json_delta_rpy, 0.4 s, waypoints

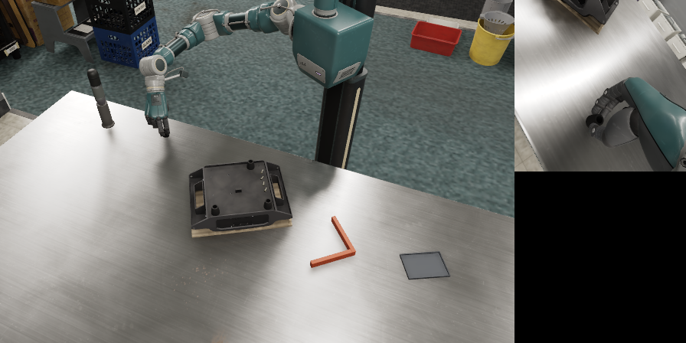R 547 -237 28, 0 0 -100, 50 86 0, 13, tips 15 32 124, 23 60 125, 6 61 125, -10 42 57, -22 41 52. Base. Camera 1004 898 1010, -43 -56 -71, -80 60 1

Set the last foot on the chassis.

{"arm": {"position": {"x": 6.0, "y": 8.0, "z": 50.0}, "rotation": {"roll": 0.1, "pitch": 0.1, "yaw": -0.1}, "grip": 0.00, "thumb": {"thumb_x": 0.5, "thumb_y": 5.0, "thumb_z": -1.4}, "index": {"index_x": -0.6, "index_y": -1.2, "index_z": 0.1}, "middle": {"middle_x": 0.0, "middle_y": -5.0, "middle_z": -2.0}, "ring": {"ring_x": -0.2, "ring_y": 0.2, "ring_z": -0.3}, "little": {"little_x": 0.6, "little_y": -0.9, "little_z": 0.8}}, "base": {"forward": -0.4, "left": 0.8, "turn_left": 0.1}}
